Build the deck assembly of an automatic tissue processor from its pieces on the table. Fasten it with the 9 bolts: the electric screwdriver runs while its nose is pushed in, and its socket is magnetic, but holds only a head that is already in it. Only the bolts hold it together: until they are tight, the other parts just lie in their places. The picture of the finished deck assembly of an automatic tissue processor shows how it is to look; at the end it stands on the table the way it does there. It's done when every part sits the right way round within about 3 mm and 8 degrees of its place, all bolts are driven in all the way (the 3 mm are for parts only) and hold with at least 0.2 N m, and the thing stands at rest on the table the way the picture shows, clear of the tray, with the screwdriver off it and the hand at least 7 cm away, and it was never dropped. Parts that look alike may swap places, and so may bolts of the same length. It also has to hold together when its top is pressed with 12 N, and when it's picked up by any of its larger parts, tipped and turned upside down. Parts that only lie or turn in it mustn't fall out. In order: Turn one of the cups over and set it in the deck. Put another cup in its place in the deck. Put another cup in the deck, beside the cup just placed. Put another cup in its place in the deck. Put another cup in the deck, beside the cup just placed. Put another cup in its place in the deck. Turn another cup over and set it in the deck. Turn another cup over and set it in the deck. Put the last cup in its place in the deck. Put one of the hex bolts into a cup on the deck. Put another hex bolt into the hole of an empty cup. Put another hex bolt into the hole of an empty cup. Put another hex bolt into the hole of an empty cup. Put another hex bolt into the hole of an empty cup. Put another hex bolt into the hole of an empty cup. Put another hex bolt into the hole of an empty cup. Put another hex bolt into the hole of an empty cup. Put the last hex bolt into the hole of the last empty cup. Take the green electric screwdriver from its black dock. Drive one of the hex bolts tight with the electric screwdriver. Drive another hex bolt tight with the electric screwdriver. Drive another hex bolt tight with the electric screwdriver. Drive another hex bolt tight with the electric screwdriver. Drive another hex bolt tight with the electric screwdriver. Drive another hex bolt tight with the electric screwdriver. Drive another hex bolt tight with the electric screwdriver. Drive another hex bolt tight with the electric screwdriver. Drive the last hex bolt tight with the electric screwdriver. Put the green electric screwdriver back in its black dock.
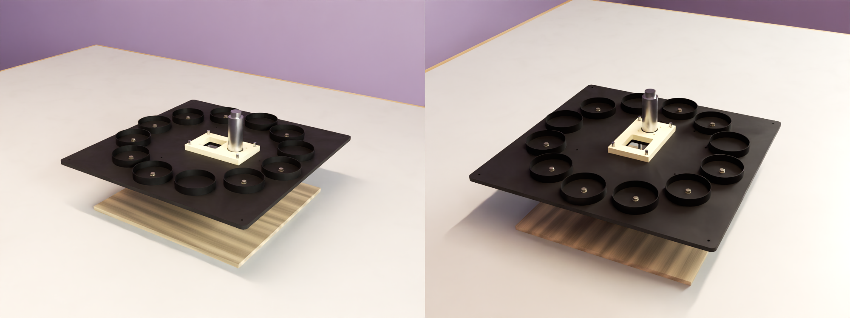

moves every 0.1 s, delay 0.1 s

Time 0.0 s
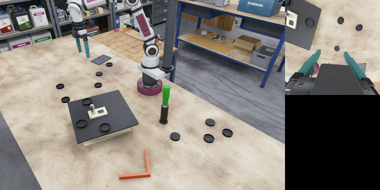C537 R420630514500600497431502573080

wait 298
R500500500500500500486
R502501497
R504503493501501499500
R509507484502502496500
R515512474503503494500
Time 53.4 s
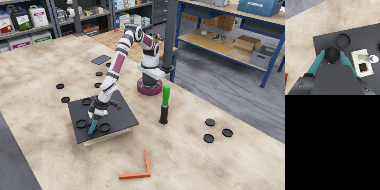C537 R441677417457590494486501599054

R500500500500499500495
hold
hold
R500501500
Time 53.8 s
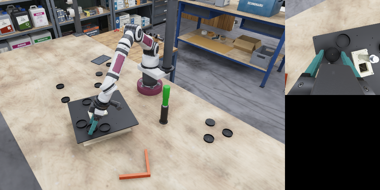C537 R441677417457590493486501599061

R500502500
R500503500
hold
R500501500500500500503
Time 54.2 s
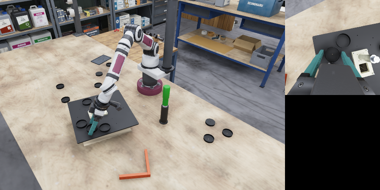C537 R441678417457590493486501599061

R500501500500500500503
R500501500500500500503
R500501500500500500495
hold
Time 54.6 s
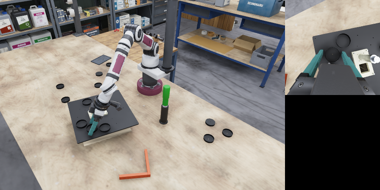C537 R441678417457590493486501599064

hold
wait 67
R500500501
R500497501
R499492501
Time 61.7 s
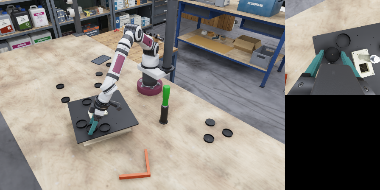C537 R441678417457590493486501599059

R497486503501500499507
R494478509500501499500
R489472516500501498500
R484469522501501497500
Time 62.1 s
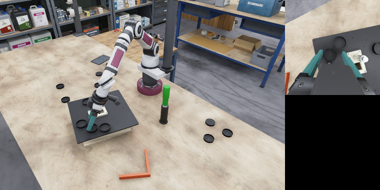C537 R439670420458590493487501599066

R480472528501502496500
R476482532500502495500
R473494536501502494500
R472504538501503494500
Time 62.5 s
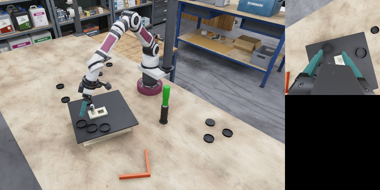C537 R430661433464593494488502599066

R472510539501503494500
R471513539501502494500
R470513540501502494500
R470512540501502494500
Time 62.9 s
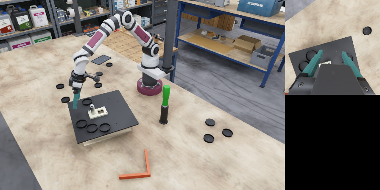C537 R417665449474596495492502600066

R470512541501502494500
R471513542501503494500
R471515541501503495500
R470516540501502495500
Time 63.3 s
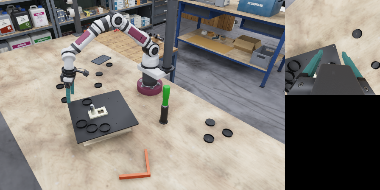C537 R404670467483599497496503600066

R470518539501502495500
R472523537501502495500
R474527535501502495500
R475529534501502495500
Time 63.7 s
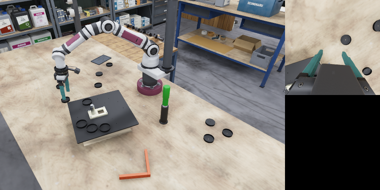C537 R391679483492600497498503600066

R478529531500502496500
R483527524500501498500
R488522516501501499500
R494514508
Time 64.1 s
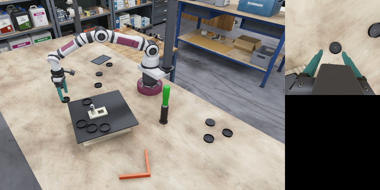C537 R383691495498600497501503600066

R498507503
hold
hold
hold
hold
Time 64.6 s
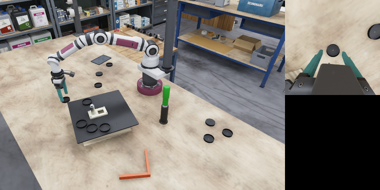C537 R382694497498600498501502600066

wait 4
R500501500500500500495
R500503500
R500505501
R500509501
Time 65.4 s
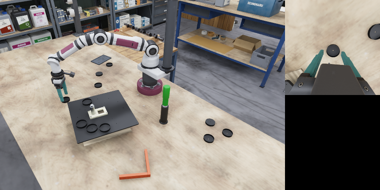C537 R382694497498600498501502600061

R501514501500499499500
R500513501
R500509501499499500495
R500504501
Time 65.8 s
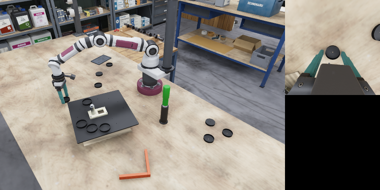C537 R382699497499600498500502600061

hold
R500500500500500500495
hold
R500500500500500500495
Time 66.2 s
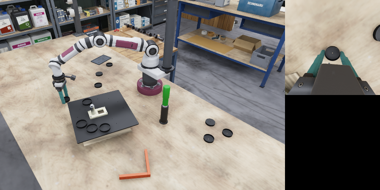C537 R382700497499600498500502600052

hold
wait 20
R500499499
R500497499
R501492499
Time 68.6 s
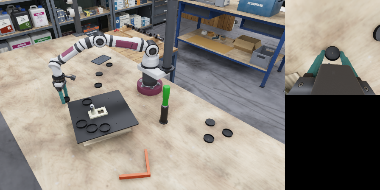C537 R382700497499600498500502600051

R503487496500501500500
R508480489500502500500
R512474481500504500500
R516470474500506499500
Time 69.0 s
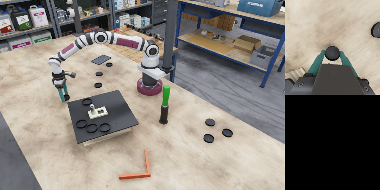C537 R384693494498600498502503600051

R519468469500507499500
R520469465500507499500
R522471463500507499500
R523476462500507499500
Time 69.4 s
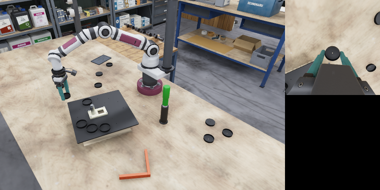C537 R392679480498600498512502599051

R524483461499508499500
R526490458499509499500
R528494456500509499500
R529496456500509499500
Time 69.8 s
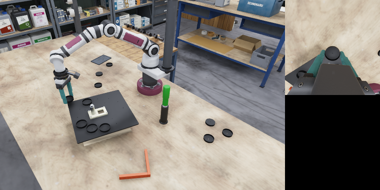C537 R403673463498600499525501597051

R528497457499509500500
R527497457499508500500
R525499460499508500500
R518506471499506500500
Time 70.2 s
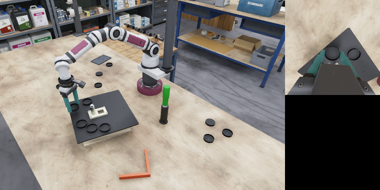C537 R416671444498600500537501593051

R511510481499504499500
R505510491
R501507497
hold
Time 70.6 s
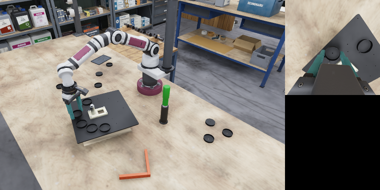C537 R420675437499600499542501591051

hold
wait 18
R500501500
R500503500
R499505500
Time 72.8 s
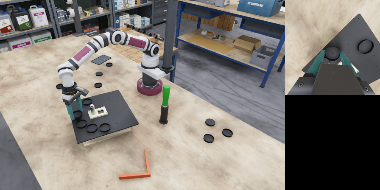C537 R420676437499600499542501591051

R499506500
R500506500
R500505500
R499503500
